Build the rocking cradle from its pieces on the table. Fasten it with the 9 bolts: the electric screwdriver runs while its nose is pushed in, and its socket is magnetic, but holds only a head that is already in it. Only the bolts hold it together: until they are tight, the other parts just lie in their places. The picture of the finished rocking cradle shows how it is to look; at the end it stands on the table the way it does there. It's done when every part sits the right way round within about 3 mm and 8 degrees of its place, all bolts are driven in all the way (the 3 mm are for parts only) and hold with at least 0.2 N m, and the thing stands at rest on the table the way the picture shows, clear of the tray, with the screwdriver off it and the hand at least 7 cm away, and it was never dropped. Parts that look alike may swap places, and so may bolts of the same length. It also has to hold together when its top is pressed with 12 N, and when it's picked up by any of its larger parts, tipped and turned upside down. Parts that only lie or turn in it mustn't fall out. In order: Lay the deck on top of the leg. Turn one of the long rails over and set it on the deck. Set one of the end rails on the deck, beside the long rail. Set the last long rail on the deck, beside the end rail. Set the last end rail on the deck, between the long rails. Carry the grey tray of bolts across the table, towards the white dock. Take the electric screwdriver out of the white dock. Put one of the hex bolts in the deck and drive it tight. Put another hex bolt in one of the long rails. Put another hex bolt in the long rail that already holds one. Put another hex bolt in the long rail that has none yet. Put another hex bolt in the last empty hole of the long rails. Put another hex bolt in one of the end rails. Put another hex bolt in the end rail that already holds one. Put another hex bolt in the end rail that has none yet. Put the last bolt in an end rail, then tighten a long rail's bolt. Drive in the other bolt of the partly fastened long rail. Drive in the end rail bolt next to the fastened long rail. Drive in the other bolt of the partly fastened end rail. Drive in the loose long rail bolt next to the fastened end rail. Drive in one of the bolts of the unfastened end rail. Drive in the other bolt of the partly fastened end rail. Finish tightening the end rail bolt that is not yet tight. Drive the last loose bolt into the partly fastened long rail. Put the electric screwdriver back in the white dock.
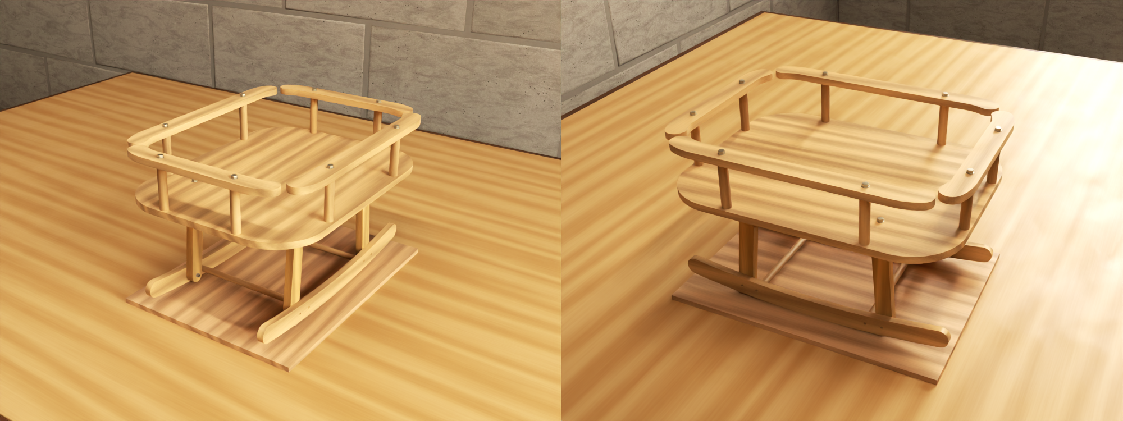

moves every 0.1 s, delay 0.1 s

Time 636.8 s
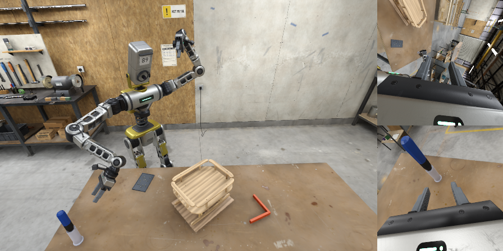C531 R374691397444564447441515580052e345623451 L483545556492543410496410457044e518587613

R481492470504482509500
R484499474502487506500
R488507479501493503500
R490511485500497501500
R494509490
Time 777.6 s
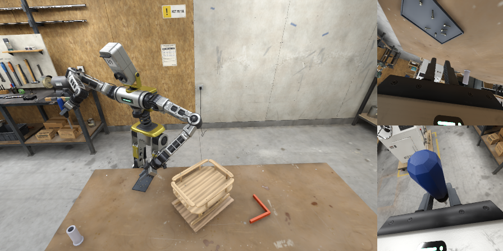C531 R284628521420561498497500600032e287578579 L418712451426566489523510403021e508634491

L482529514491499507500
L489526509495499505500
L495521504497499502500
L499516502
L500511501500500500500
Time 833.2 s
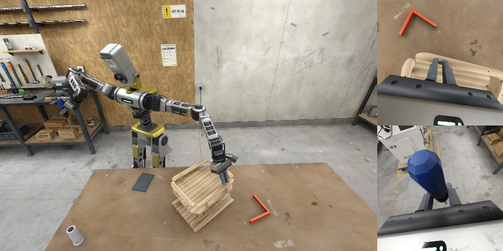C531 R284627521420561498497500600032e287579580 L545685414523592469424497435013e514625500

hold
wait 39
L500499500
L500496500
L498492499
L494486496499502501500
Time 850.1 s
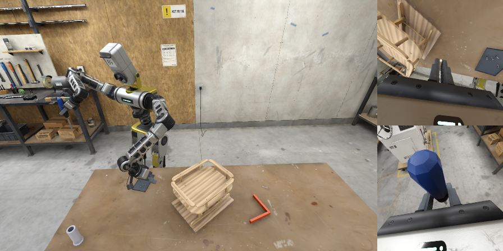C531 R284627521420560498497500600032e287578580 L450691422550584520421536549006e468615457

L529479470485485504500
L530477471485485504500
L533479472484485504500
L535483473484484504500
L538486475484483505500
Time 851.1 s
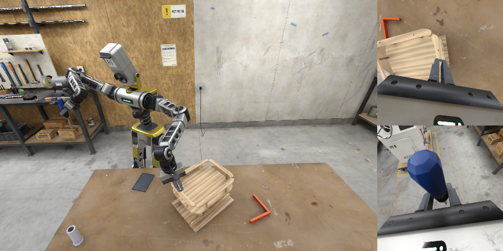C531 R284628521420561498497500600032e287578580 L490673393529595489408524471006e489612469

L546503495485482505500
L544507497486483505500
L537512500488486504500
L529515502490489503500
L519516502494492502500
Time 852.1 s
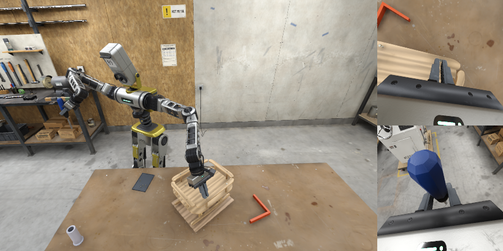C531 R284627521420561498497500600032e287578580 L517683391525592471424500435006e500618478

hold
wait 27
L500501500
L500503500
L501504500
L501503500
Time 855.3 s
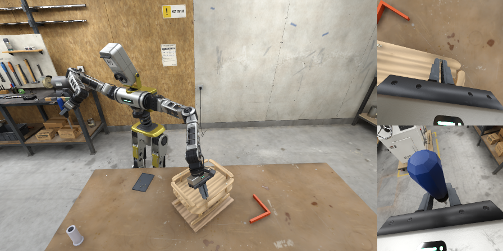C531 R284627521420561498497500600032e287578580 L517684391525592471424500435006e500618478

L500502500
hold
L500501500
hold
hold
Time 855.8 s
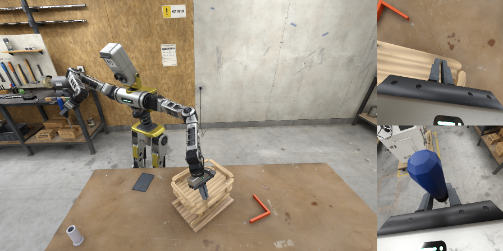C531 R284627521420561498497500600032e287578580 L517685391525592471424500435006e500618478

hold
hold
hold
hold
hold
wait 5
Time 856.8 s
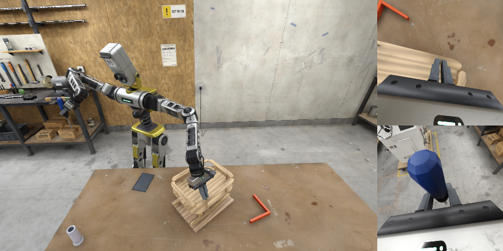C531 R284627521420561498497500600032e287578580 L517685391525592471424500435006e500618478

L501501501
hold
L500501500
hold
L500501500500499500514
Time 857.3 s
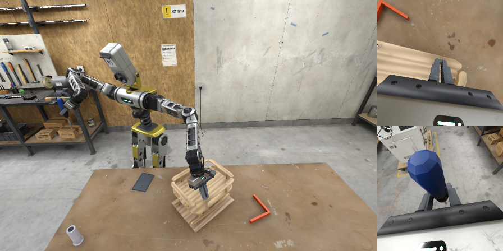C531 R284627521420561498497500600032e287578580 L517685392525592471424500435006e500618478

L500501500500499500507
L500500500500500500500
hold
hold
hold
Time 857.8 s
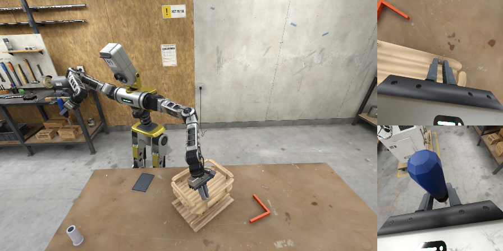C531 R284627521420561498497500600032e287578580 L517686391525592471424500435013e500618478

hold
hold
hold
hold
hold
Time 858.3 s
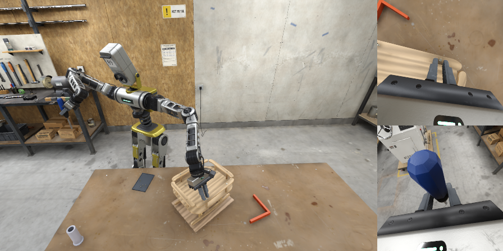C531 R284627521420561498497500600032e287578580 L517686391525592471424500435013e500618478

hold
hold
hold
hold
hold
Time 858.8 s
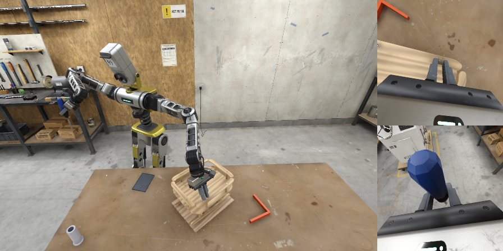C531 R284627521420561498497500600032e287578580 L517686391525592471424500435013e500618478

hold
hold
hold
hold
hold
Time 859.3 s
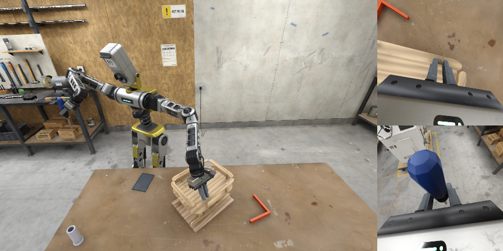C531 R284627521420561498497500600032e287578580 L517686391525592471424500435013e500618478

hold
hold
hold
hold
hold
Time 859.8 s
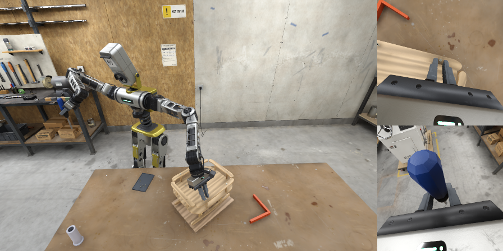C531 R284627521420561498497500600032e287578580 L517686391525592471424500435013e500618478

hold
hold
hold
hold
hold
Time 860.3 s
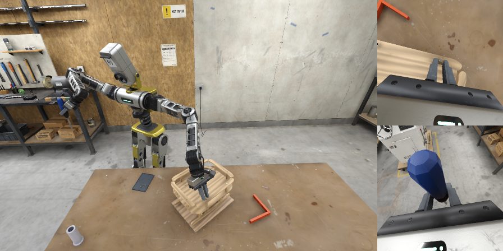C531 R284627521420561498497500600032e287578580 L517686391525592471424500435013e500618478

hold
hold
hold
hold
hold
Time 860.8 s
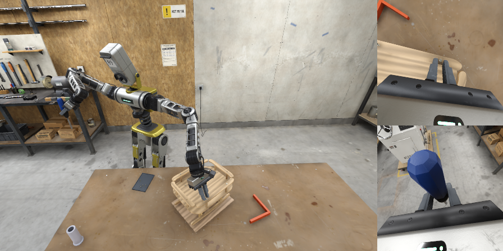C531 R284627521420561498497500600032e287578580 L517686391525592471424500435013e500618478

hold
hold
hold
hold
hold
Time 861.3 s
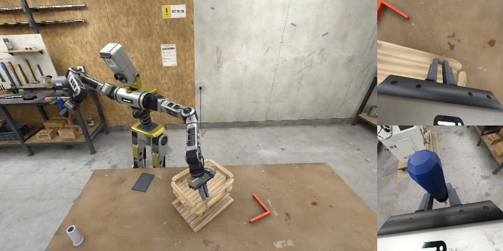C531 R284627521420561498497500600032e287578580 L517686391525592471424500435013e500618478

hold
hold
hold
hold
hold
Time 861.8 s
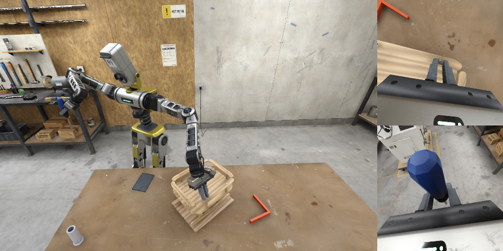C531 R284627521420561498497500600032e287578580 L517686391525592471424500435013e500618478

hold
hold
hold
hold
hold
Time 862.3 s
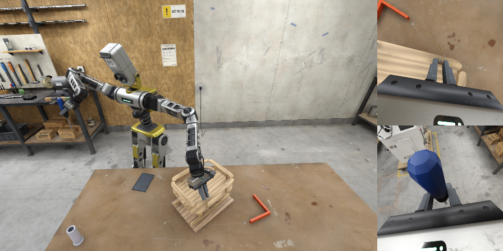C531 R284627521420561498497500600032e287578580 L517686391525592471424500435013e500618478

hold
hold
hold
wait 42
L501498500
L501494500
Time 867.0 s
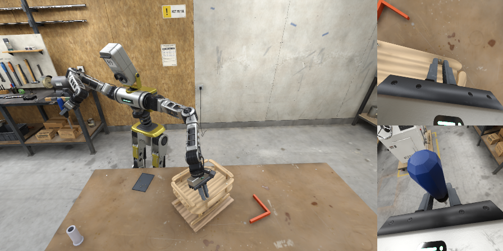C531 R284627521420561498497500600032e287578580 L517686391525592471424500435013e500618478

L498489500501501500500
L491485501503504499500
L484482501505508497500
L476481500509512494500
L466484500512517493500e487489487
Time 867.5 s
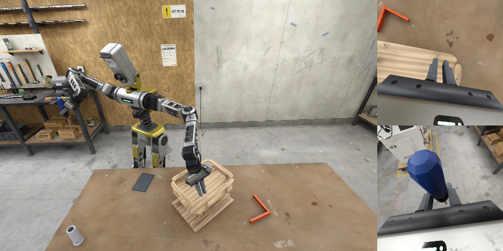C531 R284627521420561498497500600032e287578580 L513678392526593474419506442013e500617478

L459488501515521491500
L457491504516523490504
L458495508516524490500
L460497509516525491500
L461500510516525491500
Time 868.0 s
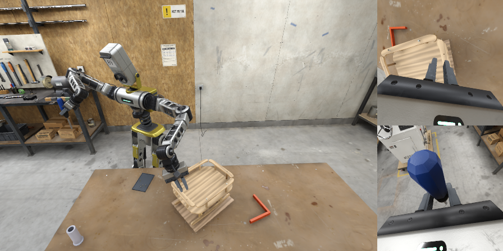C531 R284627521420561498497500600032e287578580 L490673395535593487407534486017e492612471

L464503510515525491500
L468507511514526491500
L470510513513526491500
L472513515512526490500
L474516516511527490500
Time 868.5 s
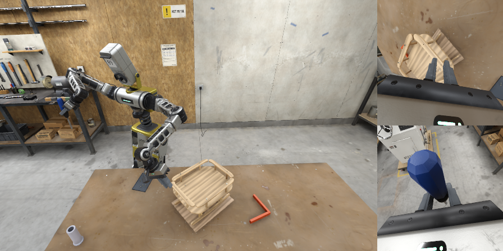C531 R284627521420561498497500600032e287578580 L471676402548588491422547541017e485610466

L476519516511527491500
L477522516511527491504
L477524516510527490500e491509494
L477525518509527489500
L477525522508527489500e492513495
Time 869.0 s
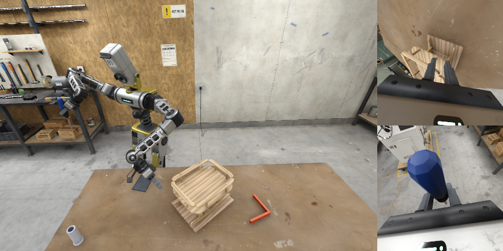C531 R284628521420561498497500600032e287578580 L458688411557580480465546581021e480613462

Re500498499 L477526524508528490500
L477527525507528490500e488514494
Re500497499 L475527526506528489500e486520494
L475525528506527488503e484523494
L473522528505526488500
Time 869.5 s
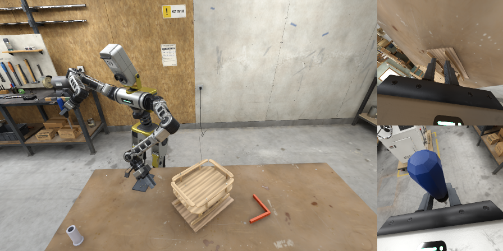C531 R284627521420560498497500600032e287579580 L445702425557571458522536591021e473621459

L473522529505526488500
L471518530504525489496
L469516532503524489500
L468514534503523488500
L468514535503521489500e454519499
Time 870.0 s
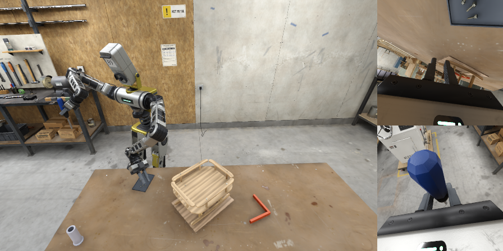C531 R284627521420561498497500600032e287578580 L429713443547562437569519570020e457631456

L469514536502520490500
L470513535502518490500
L474514531502515492500
L480516523501511494500
L487518514501508496500
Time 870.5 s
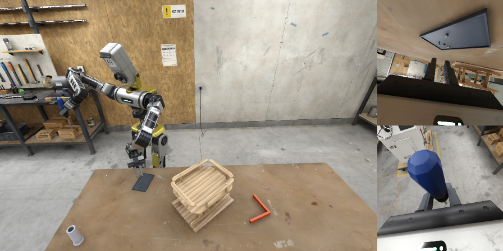C531 R284627521420561498497500600032e287578579 L414720461534557425590503543020e433643459

L494518508
L499516504500501500500
L501512501
L501506500
L501502500
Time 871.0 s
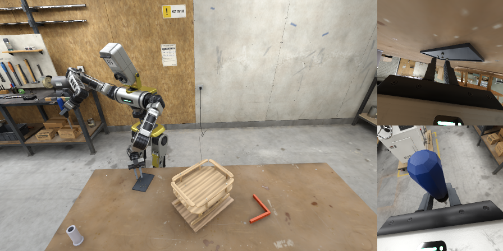C531 R284627521420561498497500600032e287578579 L412728464532556423592500538020e428650463

hold
hold
hold
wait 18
L500500500500500500494
L500501500
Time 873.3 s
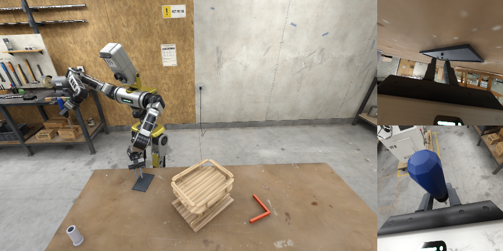C531 R284627521420561498497500600032e287578579 L412729464532556424592500538018e428650463

L500503500500501500497
L500505500
L500506500
L500505501
L500503501
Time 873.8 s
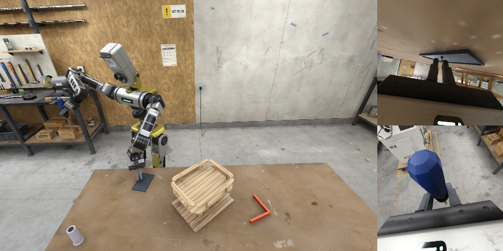C531 R284627521420561498497500600032e287578580 L412731464531556423593500537011e428651464

L501503500
L501503500
L501502500
L500501501
hold
